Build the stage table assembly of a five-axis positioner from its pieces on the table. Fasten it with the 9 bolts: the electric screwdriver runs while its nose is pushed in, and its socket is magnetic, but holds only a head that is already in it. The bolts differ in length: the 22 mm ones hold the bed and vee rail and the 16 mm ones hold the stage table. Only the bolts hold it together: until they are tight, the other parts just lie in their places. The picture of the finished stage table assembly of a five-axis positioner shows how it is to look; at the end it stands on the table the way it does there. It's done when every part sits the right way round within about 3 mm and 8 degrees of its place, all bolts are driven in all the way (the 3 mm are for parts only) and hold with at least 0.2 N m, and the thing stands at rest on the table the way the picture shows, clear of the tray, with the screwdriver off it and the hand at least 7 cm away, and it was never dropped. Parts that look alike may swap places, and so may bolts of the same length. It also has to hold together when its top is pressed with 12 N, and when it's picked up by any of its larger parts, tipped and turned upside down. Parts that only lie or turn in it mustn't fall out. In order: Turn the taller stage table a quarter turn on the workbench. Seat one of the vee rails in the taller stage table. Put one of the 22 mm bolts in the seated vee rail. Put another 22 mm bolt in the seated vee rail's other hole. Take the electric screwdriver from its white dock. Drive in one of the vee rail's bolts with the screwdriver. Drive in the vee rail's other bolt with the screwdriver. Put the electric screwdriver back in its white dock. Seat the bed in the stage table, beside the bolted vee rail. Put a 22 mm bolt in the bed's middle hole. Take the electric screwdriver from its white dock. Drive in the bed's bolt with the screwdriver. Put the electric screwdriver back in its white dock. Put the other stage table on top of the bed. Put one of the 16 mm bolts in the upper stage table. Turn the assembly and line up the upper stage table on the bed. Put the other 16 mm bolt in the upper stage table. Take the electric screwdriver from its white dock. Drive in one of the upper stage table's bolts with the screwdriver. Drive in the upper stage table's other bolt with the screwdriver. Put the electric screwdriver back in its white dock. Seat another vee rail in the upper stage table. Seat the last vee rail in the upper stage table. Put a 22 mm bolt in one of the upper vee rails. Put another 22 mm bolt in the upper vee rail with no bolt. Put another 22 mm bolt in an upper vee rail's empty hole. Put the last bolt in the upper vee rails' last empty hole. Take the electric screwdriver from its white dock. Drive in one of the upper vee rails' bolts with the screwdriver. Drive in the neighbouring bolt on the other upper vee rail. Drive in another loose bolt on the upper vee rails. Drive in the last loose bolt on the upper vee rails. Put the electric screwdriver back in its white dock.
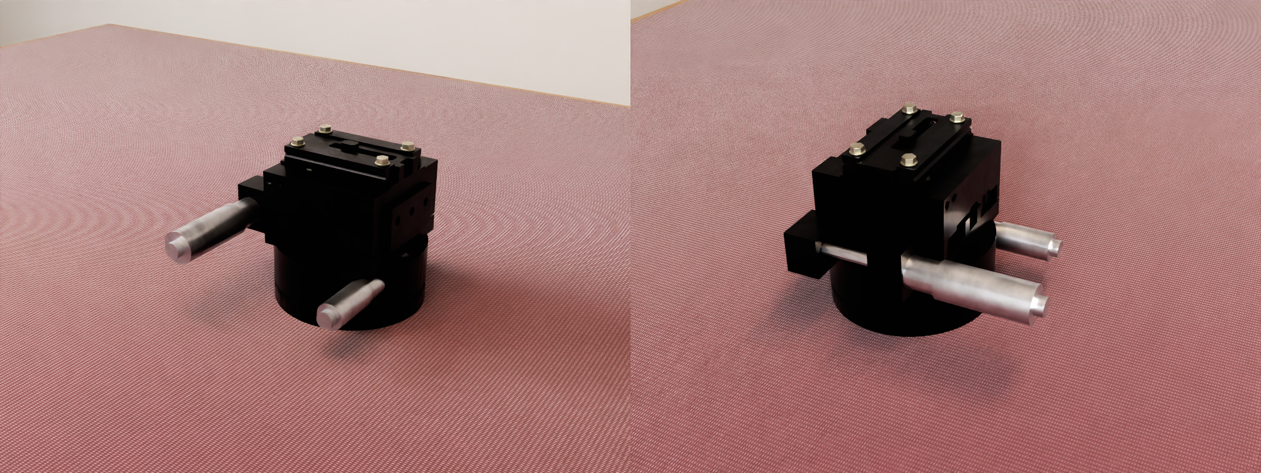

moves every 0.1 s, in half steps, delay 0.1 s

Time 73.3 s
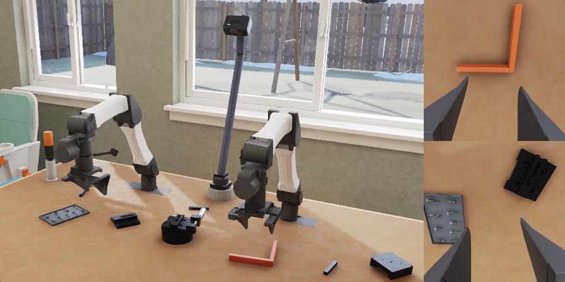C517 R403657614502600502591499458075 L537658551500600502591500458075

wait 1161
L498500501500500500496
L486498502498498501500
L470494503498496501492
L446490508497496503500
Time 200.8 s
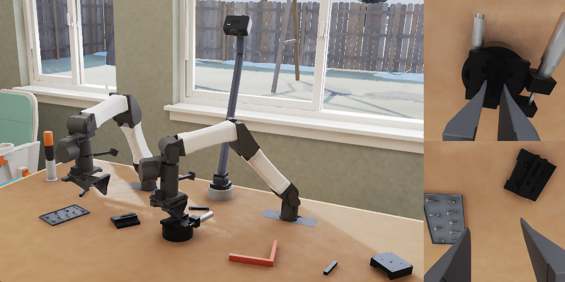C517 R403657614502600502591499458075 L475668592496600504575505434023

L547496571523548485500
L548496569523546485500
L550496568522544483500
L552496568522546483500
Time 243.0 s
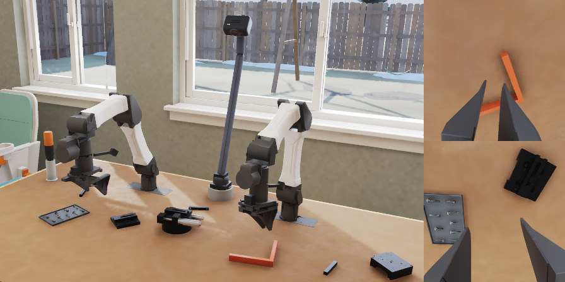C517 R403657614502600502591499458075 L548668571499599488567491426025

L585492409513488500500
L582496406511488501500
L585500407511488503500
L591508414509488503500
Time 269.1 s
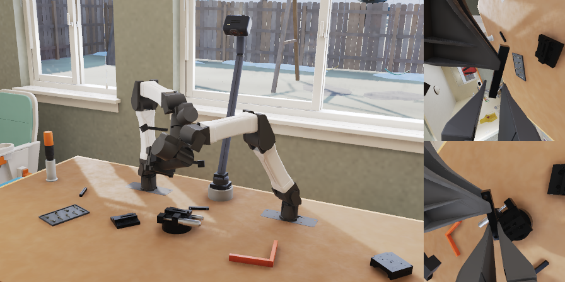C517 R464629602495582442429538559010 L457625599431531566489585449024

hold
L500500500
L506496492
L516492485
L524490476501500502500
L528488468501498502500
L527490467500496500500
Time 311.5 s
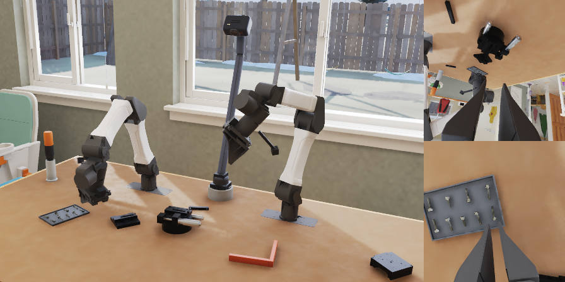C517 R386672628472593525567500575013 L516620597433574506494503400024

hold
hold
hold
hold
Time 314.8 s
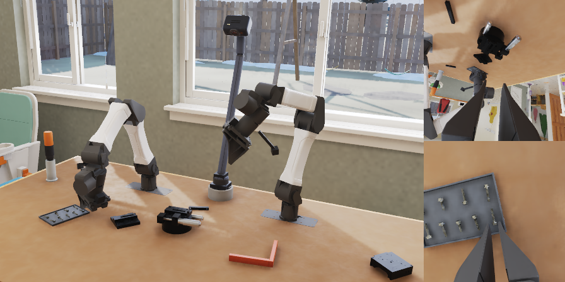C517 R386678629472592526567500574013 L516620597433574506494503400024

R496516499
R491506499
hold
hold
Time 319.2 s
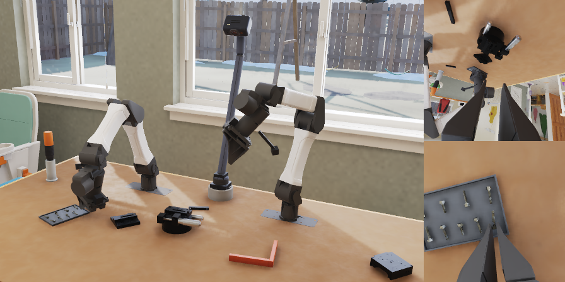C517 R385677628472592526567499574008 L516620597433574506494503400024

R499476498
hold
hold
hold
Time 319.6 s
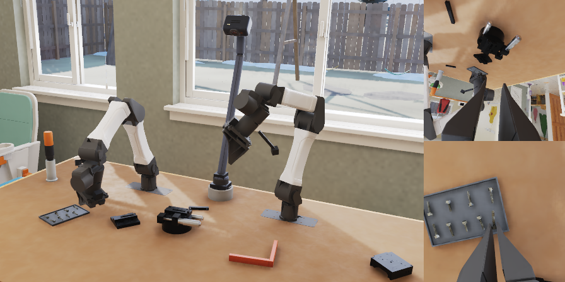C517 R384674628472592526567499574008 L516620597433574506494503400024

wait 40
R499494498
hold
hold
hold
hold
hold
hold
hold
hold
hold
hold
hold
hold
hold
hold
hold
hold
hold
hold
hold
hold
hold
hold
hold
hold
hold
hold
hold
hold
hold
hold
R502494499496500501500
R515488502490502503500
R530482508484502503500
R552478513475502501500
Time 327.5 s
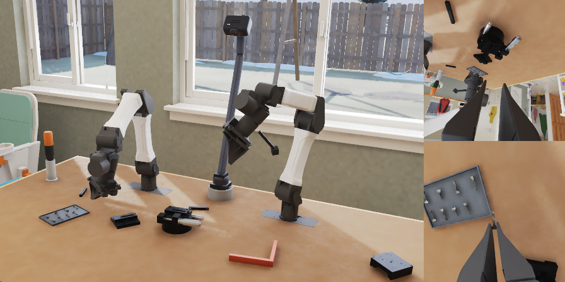C517 R397669629471595505569517571008 L516620597433574506494503400024

R580494459453502491500
R582494452452502487500
R583494452454500485500
R584490453455500482500
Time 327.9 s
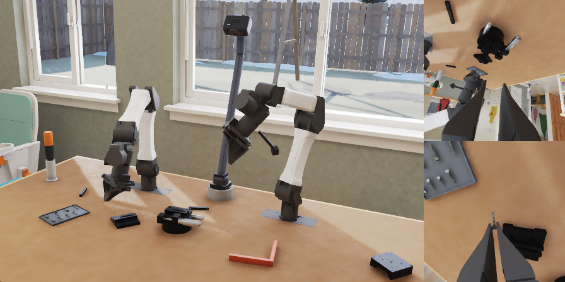C517 R410668622476595479571532563008 L516620597433574506494503400024

R585486457456498480500
R589484462459498477500
R594482465460496472500
R598478470462494470500
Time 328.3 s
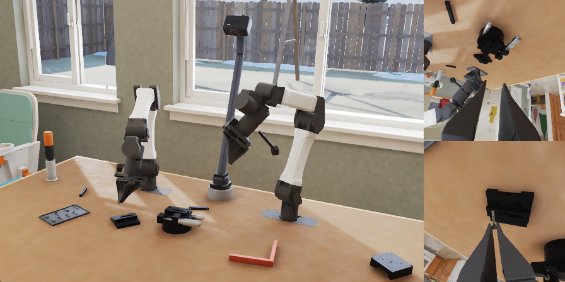C517 R425665614487589455575538554008 L516620597433574506494503400024

R599474474463492469500
R599470480465492469500
R600468486467490466500
R598466493469488466500
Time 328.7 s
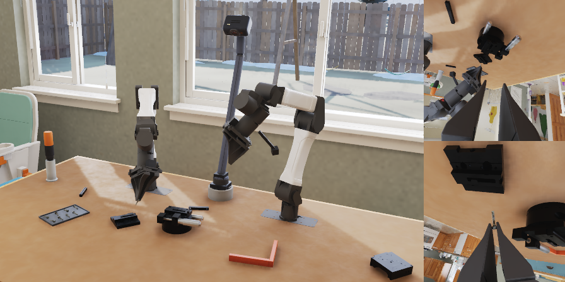C517 R441661610505578437579535550008 L516620597433574506494503400024

R599466497470486463500
R601464501472486463500
R602466500476484461500
R608474492478482461500
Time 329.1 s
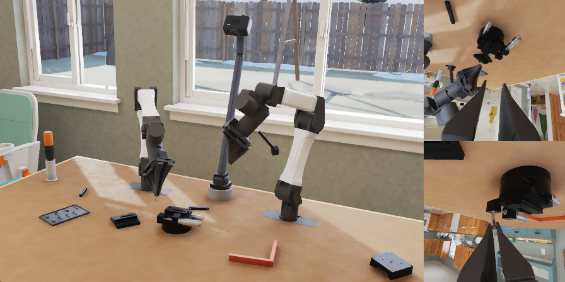C517 R458655609525562426582527550008 L516620597433574506494503400024

R611484481480482462500
R606494476483482465500
R592504478487484471500
R563520487492488481500
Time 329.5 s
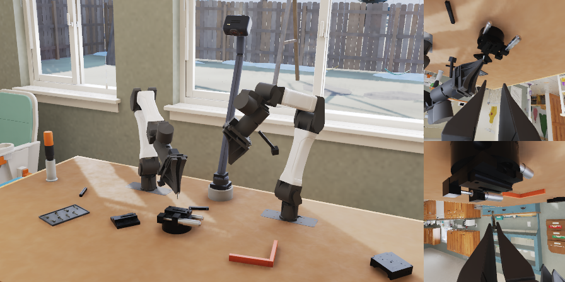C517 R476652606545546423581515556008 L516620597433574506494503400024

R536534495497492490500
R515538502
R505536503
R503524503
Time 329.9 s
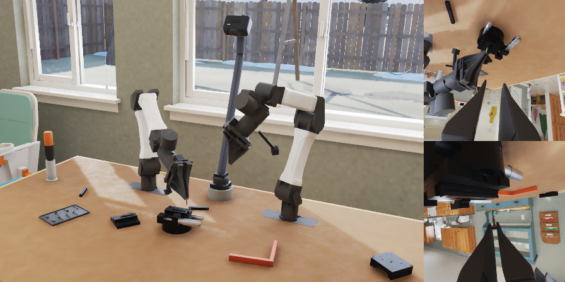C517 R482657604550541424580512559008 L516620597433574506494503400024

hold
hold
hold
R502504501
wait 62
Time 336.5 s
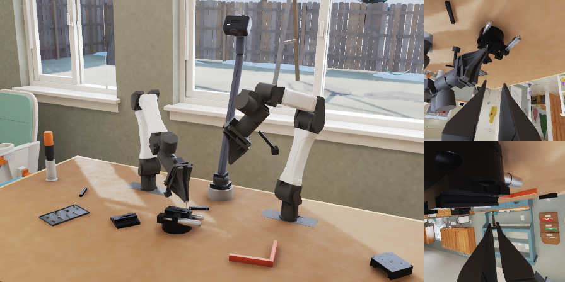C517 R482659604550541424580512559008 L516620597433574506494503400024

hold
R502504501
R505506503
R505510503
R502510501
R502510499
R502508501
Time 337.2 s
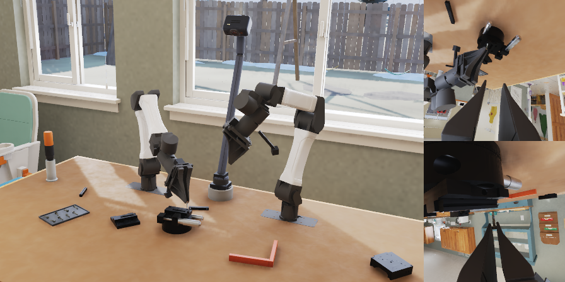C517 R483660605550541424580512559008 L516620597433574506494503400024

R502508501
R503510503
R502510501
R501512502
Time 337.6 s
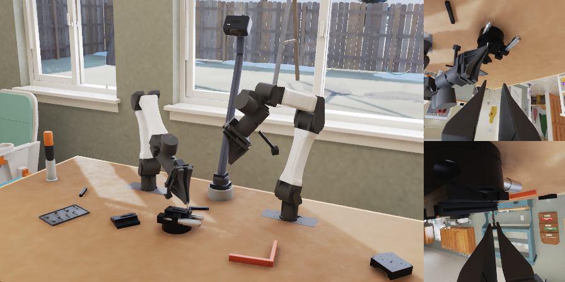C517 R483661604551540424580512559008 L516620597433574506494503400024

hold
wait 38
R497510503
R494508502502502499500
R497510503
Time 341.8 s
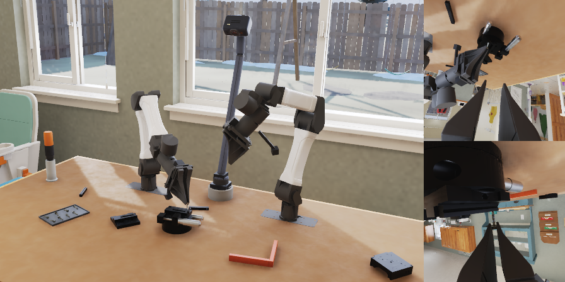C517 R482661604550540423580512559008 L516620597433574506494503400024

R499510502
R500506500502500499500
hold
hold
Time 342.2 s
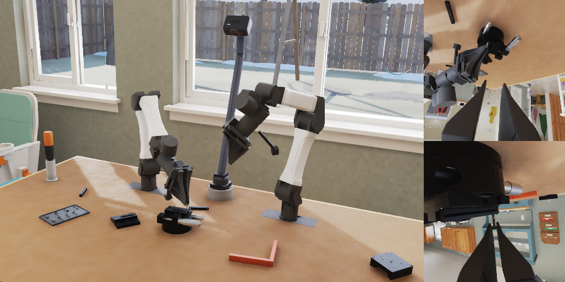C517 R482662604550540423580512559008 L516620597433574506494503400024

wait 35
R500504500
R500508500
R498512499
R498514499
R498512501
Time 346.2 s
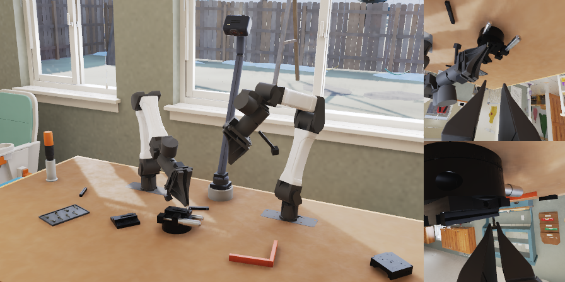C517 R482663604550540424580512559008 L516620597433574506494503400024

hold
R498506501500500500504
hold
hold
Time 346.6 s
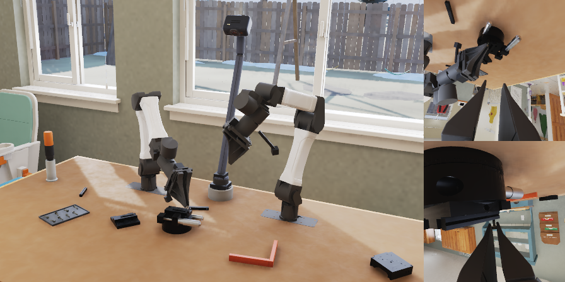C517 R482664604550540423580512559012 L516620597433574506494503400024

hold
hold
R498504501
hold
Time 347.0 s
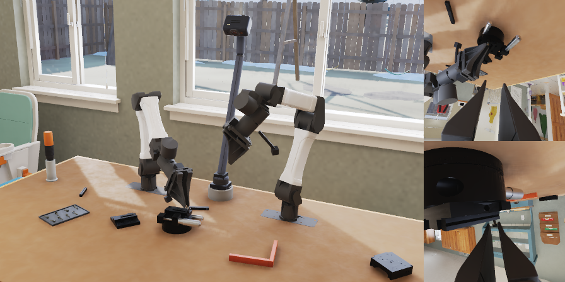C517 R482664604550540423580512559012 L516620597433574506494503400024

hold
hold
hold
hold
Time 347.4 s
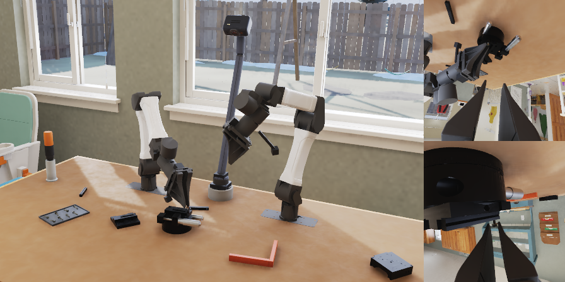C517 R482664604550540423580512559012 L516620597433574506494503400024

hold
hold
hold
hold
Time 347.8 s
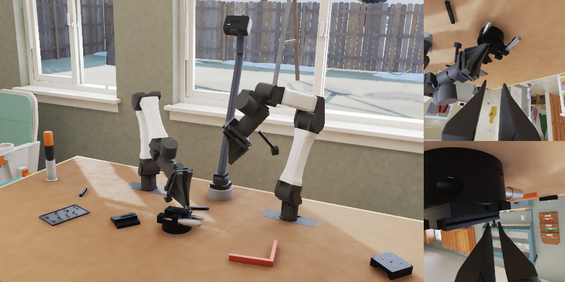C517 R482664604550540423580512559012 L516620597433574506494503400024

hold
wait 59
R499498502
R496486507
R491474513
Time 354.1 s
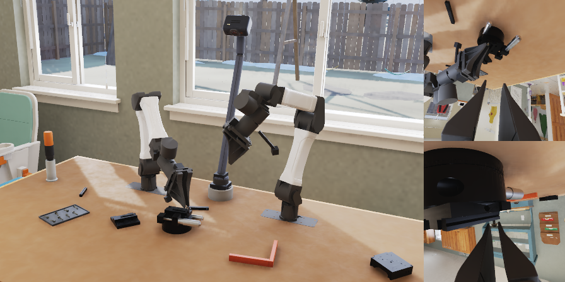C517 R482664604550540424580512559012 L516620597433574506494503400024

R491460517
R479454515499502502500
R463458509500502508500
R439472504505502517500
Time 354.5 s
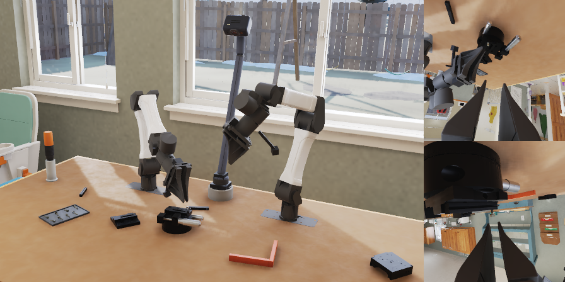C517 R480659607550541424580512559012 L516620597433574506494503400024

R413490495509504529500
R393504493515504537500
R379512493519502540500
R373512495522500539500
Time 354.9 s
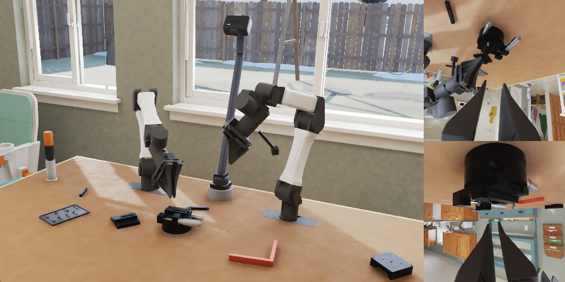C517 R467657607541552425579521558012 L516620597433574506494503400024

R369516494526498538500
R369516494529496533500
R366518493529494527500
R365520495529494520500
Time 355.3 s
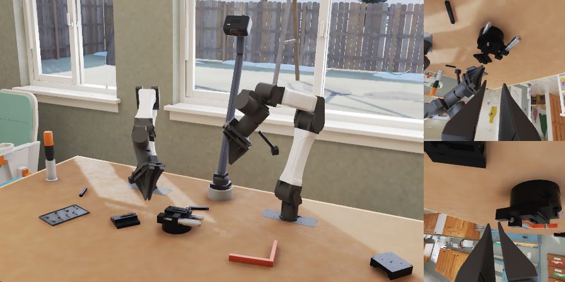C517 R445659606528570434573530562012 L516620597433574506494503400024

R364522500530492516500
R366522507530492510500
R371522514528490504500
R370520521525490499500
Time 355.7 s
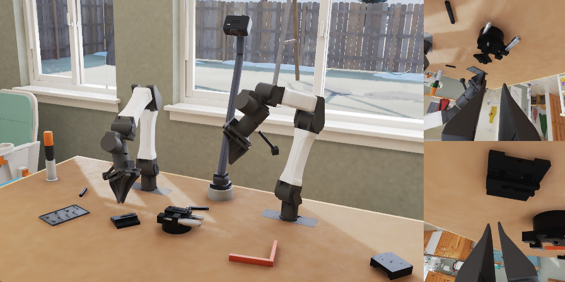C517 R422663606522583448567526570012 L516620597433574506494503400024

R373520522523492493500
R373518522520492490500
R372514518515492487500
R372512518512494484500
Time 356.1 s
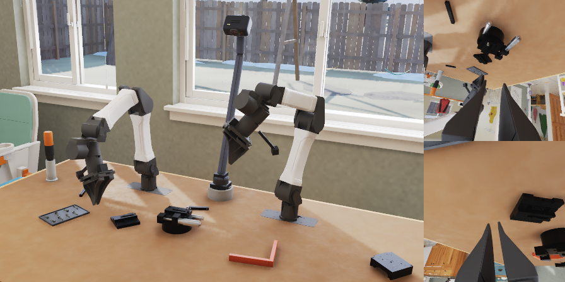C517 R400666609526589462563514576012 L516620597433574506494503400024

R375512523507496483500
R387516528505496482500
R403522532501498483500
R425530527500498487500
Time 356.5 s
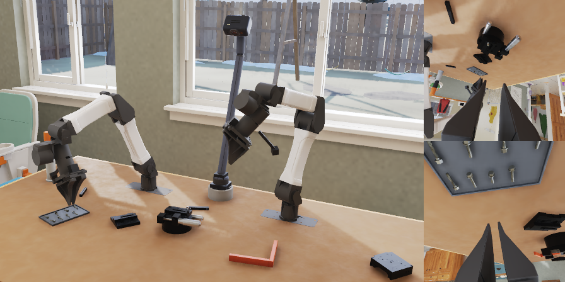C517 R379668612535588467561505579012 L516620597433574506494503400024

R451538519500500492500
R474542510
R487536504
R495528497499500498500
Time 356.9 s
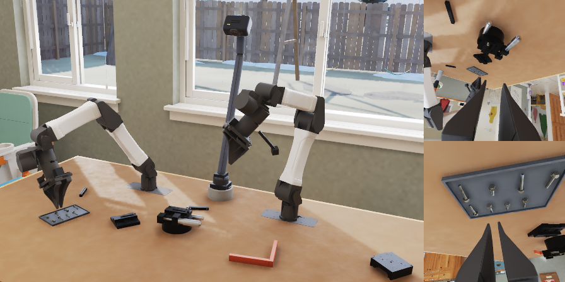C517 R369674616540586468561501579012 L516620597433574506494503400024

hold
hold
hold
hold
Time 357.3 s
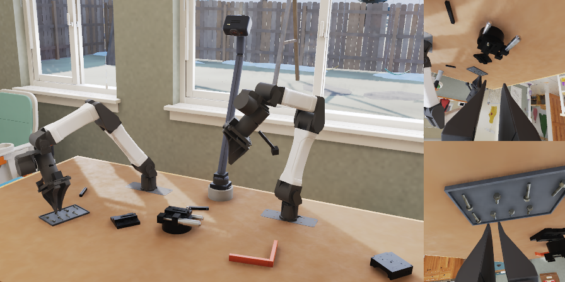C517 R368677616540586468561501579012 L516620597433574506494503400024

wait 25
R502512499
R504520499
R506526498
R508526498
R507526496
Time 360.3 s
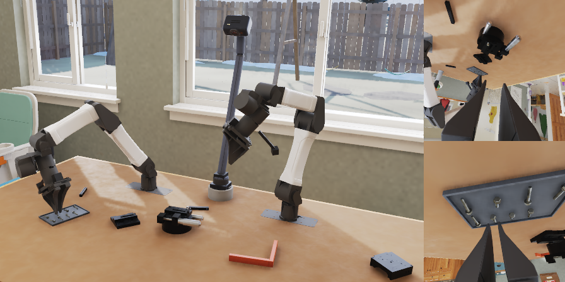C517 R369679615541585468561501580012 L516620597433574506494503400024

R509524495
R507518496
hold
R506508498
